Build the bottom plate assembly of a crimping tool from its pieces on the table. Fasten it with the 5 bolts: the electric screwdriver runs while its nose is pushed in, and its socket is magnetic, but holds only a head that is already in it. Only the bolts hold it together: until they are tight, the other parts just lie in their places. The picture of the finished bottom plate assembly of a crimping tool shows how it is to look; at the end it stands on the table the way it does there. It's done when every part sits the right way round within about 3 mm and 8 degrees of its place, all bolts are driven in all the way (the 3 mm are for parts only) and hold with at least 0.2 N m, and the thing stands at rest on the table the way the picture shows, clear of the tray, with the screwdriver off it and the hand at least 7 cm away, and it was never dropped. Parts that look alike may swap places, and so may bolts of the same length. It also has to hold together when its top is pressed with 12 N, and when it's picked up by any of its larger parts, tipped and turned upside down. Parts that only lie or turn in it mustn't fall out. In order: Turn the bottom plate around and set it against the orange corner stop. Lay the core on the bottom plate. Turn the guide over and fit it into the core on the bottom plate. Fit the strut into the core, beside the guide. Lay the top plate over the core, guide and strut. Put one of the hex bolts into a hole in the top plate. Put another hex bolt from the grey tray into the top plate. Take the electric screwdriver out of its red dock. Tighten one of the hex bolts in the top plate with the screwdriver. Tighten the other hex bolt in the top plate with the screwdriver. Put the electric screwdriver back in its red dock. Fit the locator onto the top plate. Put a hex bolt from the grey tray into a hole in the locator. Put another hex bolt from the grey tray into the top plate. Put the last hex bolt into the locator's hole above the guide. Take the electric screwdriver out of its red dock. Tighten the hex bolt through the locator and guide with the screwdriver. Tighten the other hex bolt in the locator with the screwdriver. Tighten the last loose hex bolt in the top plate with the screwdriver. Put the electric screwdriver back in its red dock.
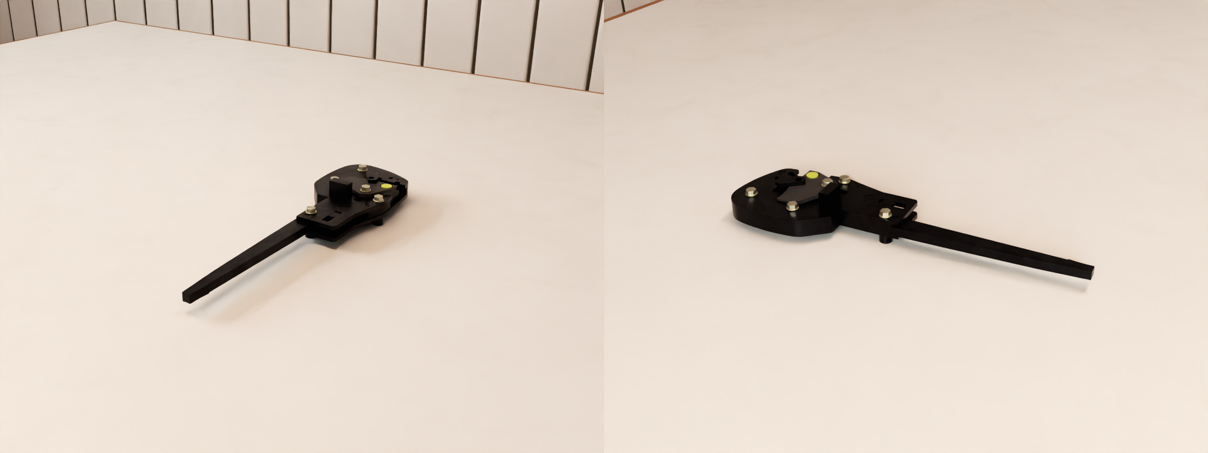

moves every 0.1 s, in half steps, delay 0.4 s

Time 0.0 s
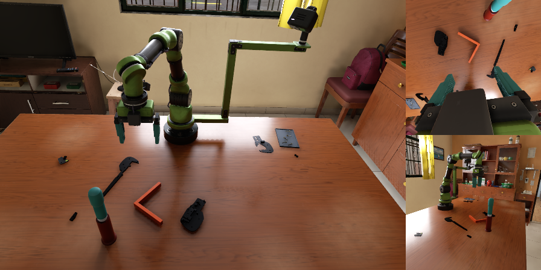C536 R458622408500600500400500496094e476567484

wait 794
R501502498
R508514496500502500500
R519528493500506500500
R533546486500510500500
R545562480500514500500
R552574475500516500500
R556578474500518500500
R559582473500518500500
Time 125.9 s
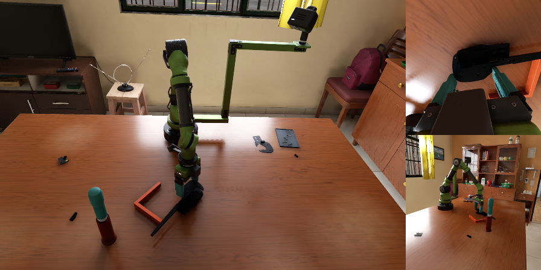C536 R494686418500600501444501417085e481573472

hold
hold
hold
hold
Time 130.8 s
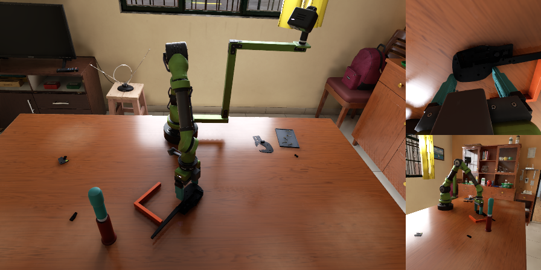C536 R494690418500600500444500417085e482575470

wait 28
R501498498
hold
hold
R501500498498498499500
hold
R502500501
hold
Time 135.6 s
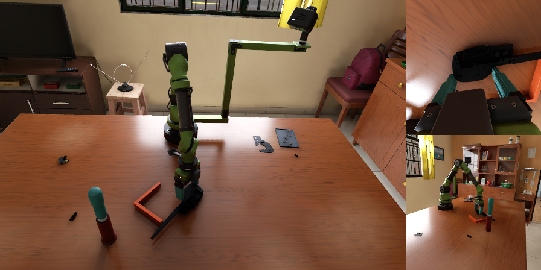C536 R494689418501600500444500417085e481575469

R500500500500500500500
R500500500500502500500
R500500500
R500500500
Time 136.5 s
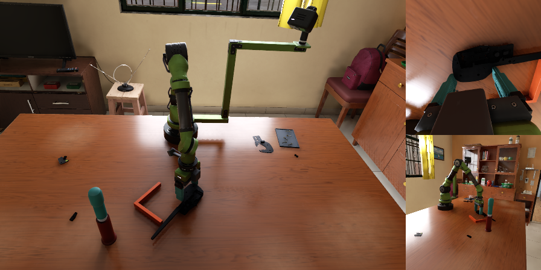C536 R494690418500600500444500417085e482575469

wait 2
R500500500
R500502500
R500504500
R500504500
R500504500
R500504500
hold
R500498500
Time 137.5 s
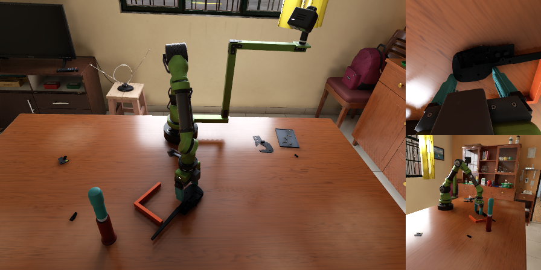C536 R494691418500600500444500417085e482575469

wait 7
R500500500500500500514
R500500500500500500507
hold
hold
hold
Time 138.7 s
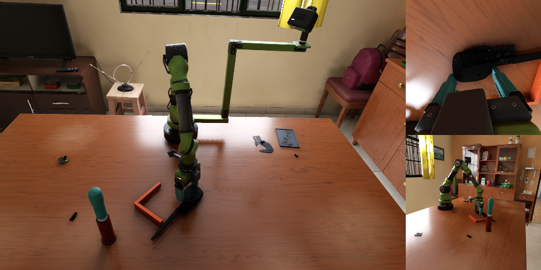C536 R494691418500600500444500417085e482576468

hold
hold
hold
hold
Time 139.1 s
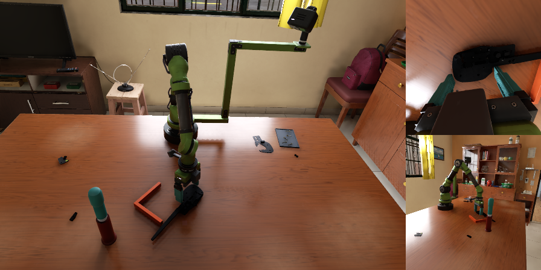C536 R494691418500600500444500417094e482576468

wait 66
R500492500
R500478500
R498460506500502500500
R493442512500508500500
R483442530500520500500
R466462553500538500500
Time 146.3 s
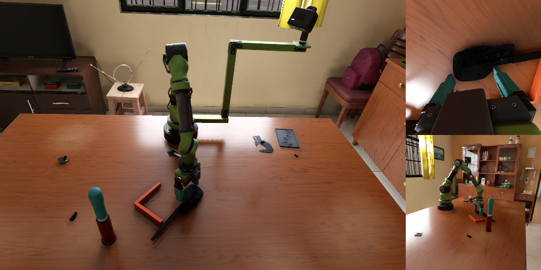C536 R494690418500600500444501417092e482575469

R453484560500550500500
R450496544500554500500
R451502521502556501500
R449504496502558501500
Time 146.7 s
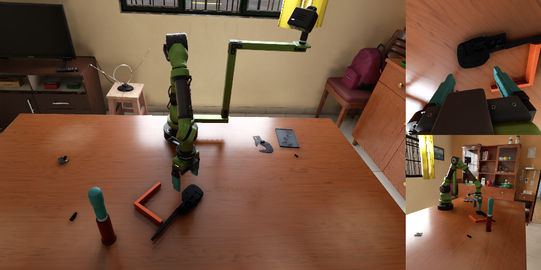C536 R492679423500600500436500423092e481570478

R449504480501560498500
R450504476500562500500
R450504476500562500500
R448504475500562500500
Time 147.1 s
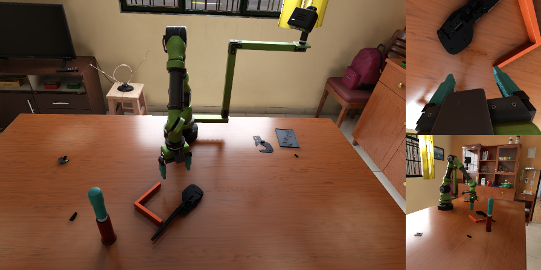C536 R479678430500600500408500461092e480567486

R444504474500562500495
R441504474500560500500
R439502473500560500490
R437504473500562503500
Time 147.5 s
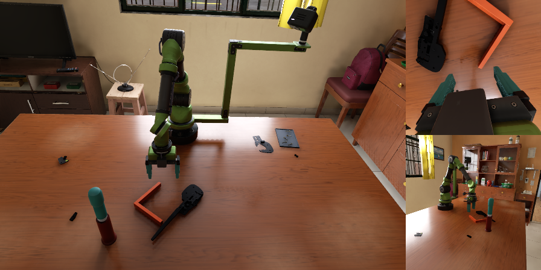C536 R468679425501600500400501507092e478569481

R432504472500562503493
R432504472500562500500
R431504474500560500491
R428504474499560502500
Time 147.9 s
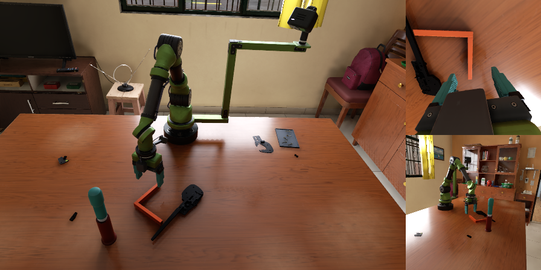C536 R455680419500600500414500551082e475572475

R425502471499562502491
R421502470500562500500
R416502466500560500495
R412504458499556502500
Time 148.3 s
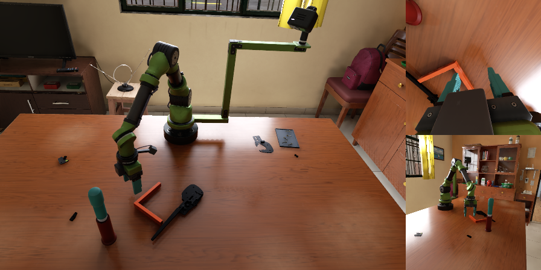C536 R440681413500600500446499584066e471577467

R410506451499552502500
R413504445500544500500
R417502444500536500500
R424502444499530502500
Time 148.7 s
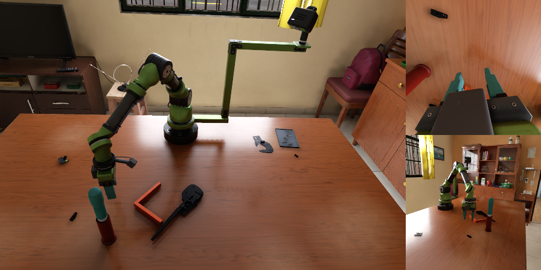C536 R424681407500600501483499599052e467583461

R438510453497524500503
R453520466497518500500
R471526478499510502500
R488524490499504502495
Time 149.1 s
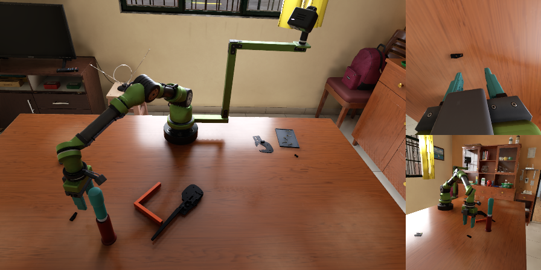C536 R406682395500600501515499599052e457599451

R495518496
hold
R500502500500500500505
hold
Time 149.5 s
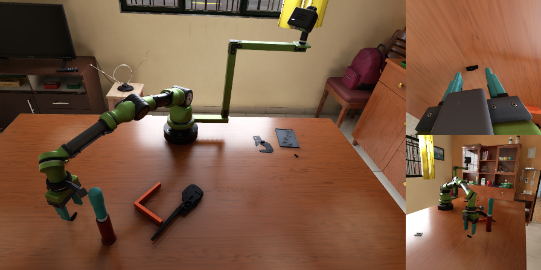C536 R398686389500600501526499596055e447615447

hold
hold
hold
hold
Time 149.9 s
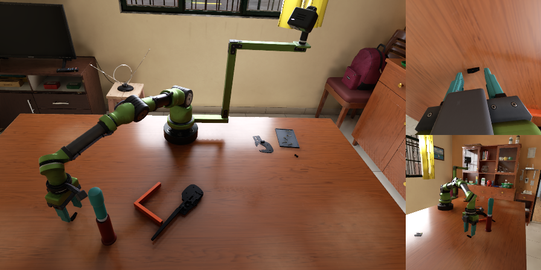C536 R397688389500600500527500596050e447617447

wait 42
R500494500
R500482500
R500472500
R502470501498500499500
R506484499495500493494
R510508498493500489500
R510528498495500491500
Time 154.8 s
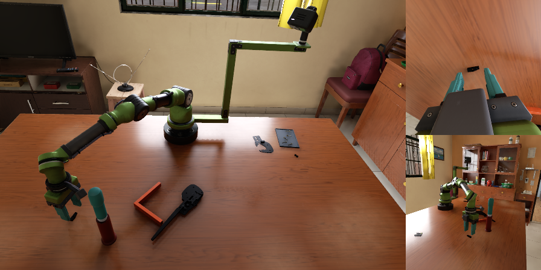C536 R397685389500600500527500596050e447616447

R507536498498500499500
R505536497503500505500
R504534498505500509500
R501528498505500509500
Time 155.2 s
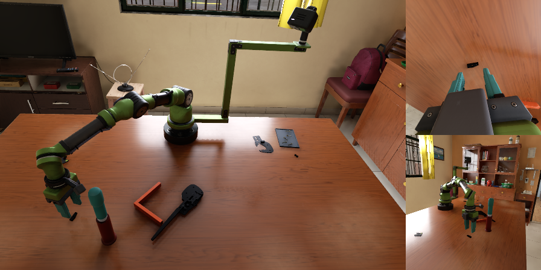C536 R399685388505600497527502596044e446614448

R499520502
R499512502
hold
hold
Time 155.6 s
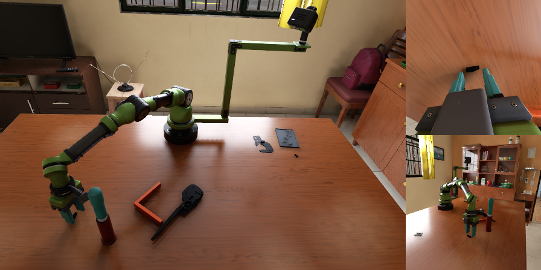C536 R400691388501600499527501596044e448616447

R500500500
hold
hold
hold
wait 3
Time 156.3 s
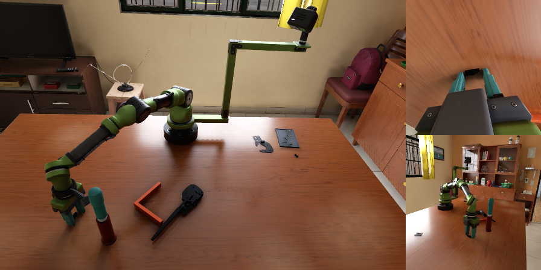C536 R399693388500600500527500596044e448617446

hold
hold
hold
R500500500500500500460
R500500500500500500460
R500500500500500500460
hold
hold
R500500500500500500469
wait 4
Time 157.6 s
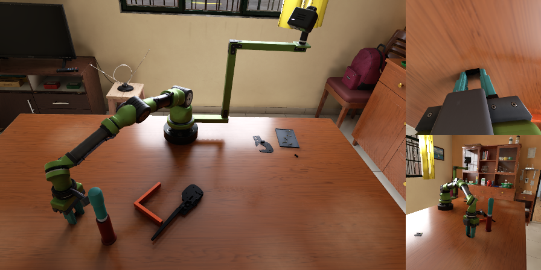C536 R399693388500600500527500596031e448617446

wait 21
R502488501
R502472501500500497500
R515466504497500485500
R532470511492500470500
R547480518487500456500
R557490522485500446500
R560494524483500442500
R560494524485500440500
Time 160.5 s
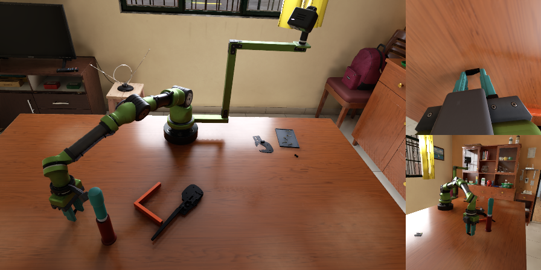C536 R402688389507600498527500596031e447613448

R560494524485500440500
R560494524483500439500
R558494525483500442500
R552494525485500446500
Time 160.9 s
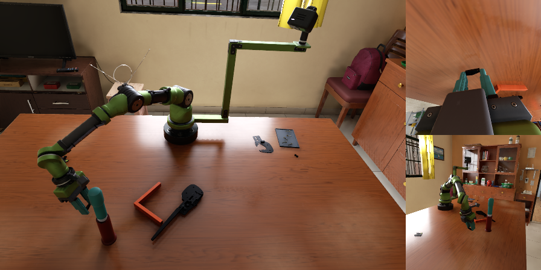C536 R412686393540591489527500596031e441610453

R540504521487500456500
R528520513491500467500
R516526506495498481500
R506524502
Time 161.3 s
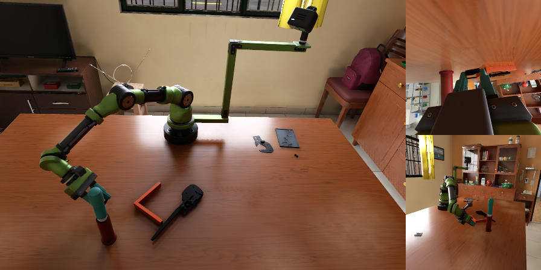C536 R425685398574564479527500596031e432613459

R500516500
hold
hold
hold
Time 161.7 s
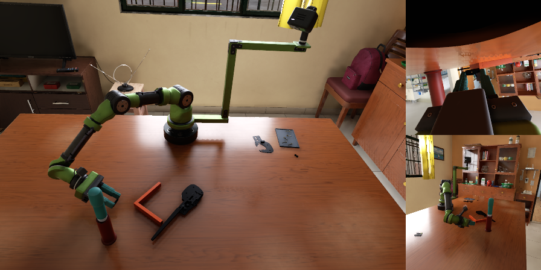C536 R432688401588541476527500596031e427622461

hold
hold
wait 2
R500502500
R502504501
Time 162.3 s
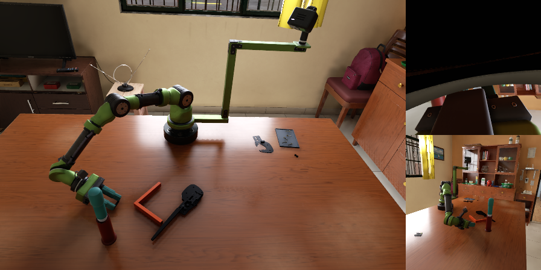C536 R432689401588541476527500596031e427622461

R502504501
R500504500
hold
hold
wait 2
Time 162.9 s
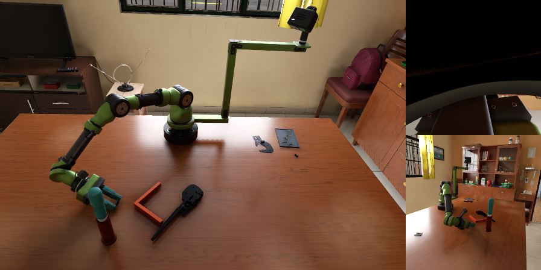C536 R432690401588541476527500596031e427622460

hold
R499502502499500502515
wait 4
R500500500
hold
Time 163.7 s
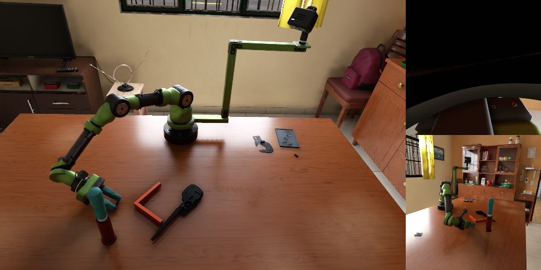C536 R432690401588541475527500596031e427622461

hold
hold
hold
hold
hold
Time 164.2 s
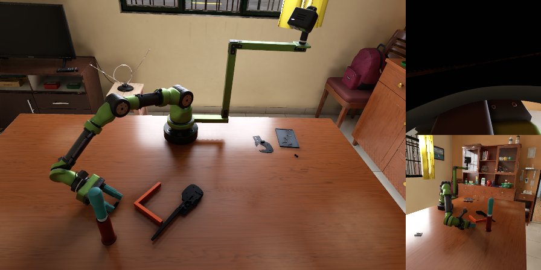C536 R432690401588541476527500596046e427622461

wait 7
R500496500
R500482500
R500466500502500504500
R499454502504500517500
R500456500510500532500
R500476500514500546500
R500496500515500554505
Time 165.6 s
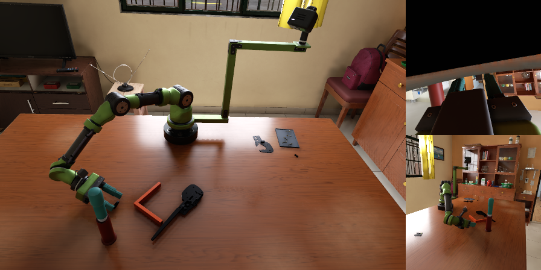C536 R432687401587542476527500596046e427619461

R500506500517500558500
R500506500517500558504
R499506502517500558500
R496504502517500558500
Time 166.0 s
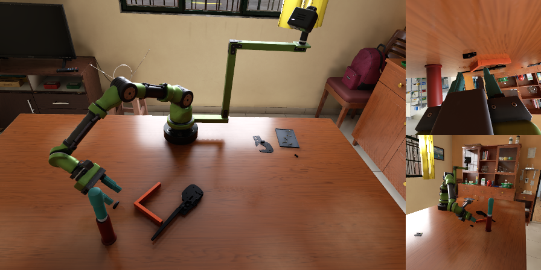C536 R432681402573565479527500596046e435606461

R496502502517500558500
R496504499516500553500
R496510499512498541500
R497518500508498530500
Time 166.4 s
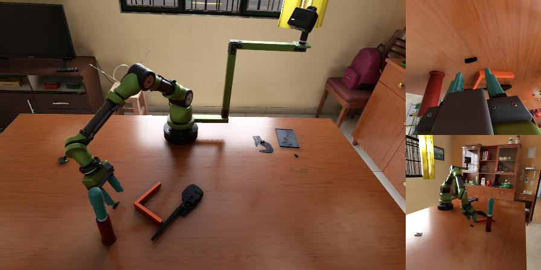C536 R431682402534594491527500596050e457590458

R499522502504500517500
R500522500
hold
R500504500500500500500
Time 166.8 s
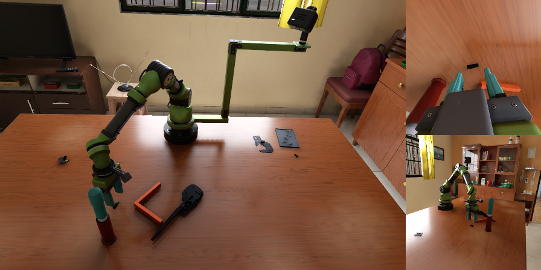C536 R431684402505600499526500596050e468588456

hold
hold
hold
hold
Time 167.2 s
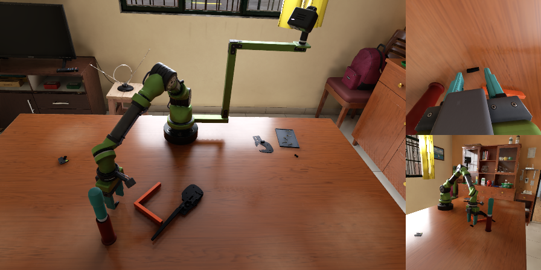C536 R430687402500600500527500596050e471589454

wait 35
R500500500500500500496
R503506500
R507512498500500500494
R513520497500500500504
R511526499
R506526499
R503518500
R501510498
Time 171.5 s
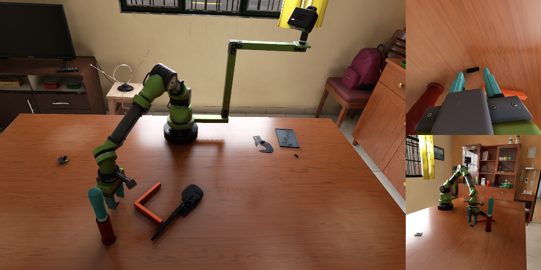C536 R431689402500600500527500596044e471590454

hold
R500500500
hold
hold
